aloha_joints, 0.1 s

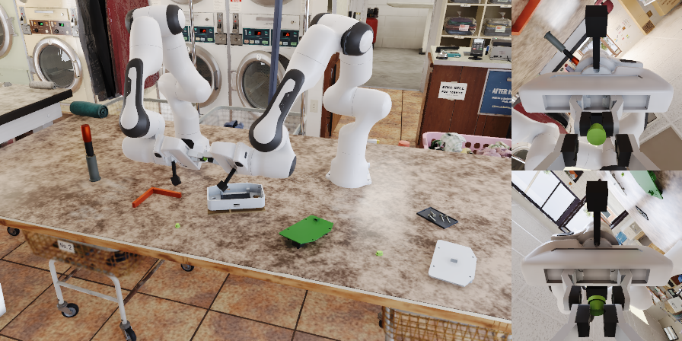R joints -16 16 25 140 95 80 -20, 489 -93 229, -1 100 0, -71 -1 -71, 11. L joints 10 20 20 131 115 69 -21, 487 -63 231, 3 -100 -1, 71 1 71, 32. Camera 1658 477 808, -85 -28 -44, -31 95 0
[0.172, 0.351, 0.358, 2.290, 2.003, 1.205, -0.374, 0.39, -0.285, 0.274, 0.444, 2.447, 1.651, 1.402, -0.355, 0.14]

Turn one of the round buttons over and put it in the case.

[0.174, 0.354, 0.359, 2.286, 2.004, 1.203, -0.374, 0.31, -0.285, 0.274, 0.444, 2.447, 1.651, 1.402, -0.355, 0.09]
